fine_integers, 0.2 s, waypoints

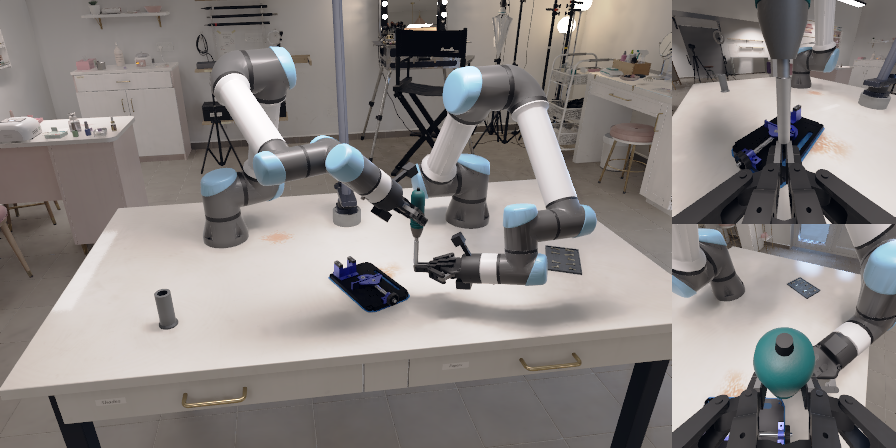R 502 105 243, -31 68 -66, 91 42 0, 35. L 509 134 96, -49 -85 -18, -87 50 0, 3. Camera 1625 -211 785, -89 9 -44, 12 99 -3
50243,10518,24284,-12740,-19978,-5745,3485,50907,13417,9637,9094,-15688,7552,315

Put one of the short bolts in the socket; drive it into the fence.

50254,10518,24333,-12748,-19995,-5752,2503,50904,13426,9649,9064,-15655,7575,202
